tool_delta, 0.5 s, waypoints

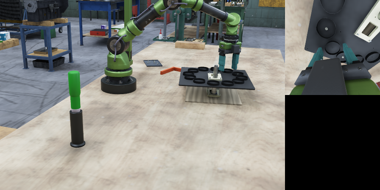R 412 397 1540, 0 100 0, -89 0 -46, 68. Camera 504, 0 33 94, 100 -1 0

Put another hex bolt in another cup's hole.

R499500507500500500460
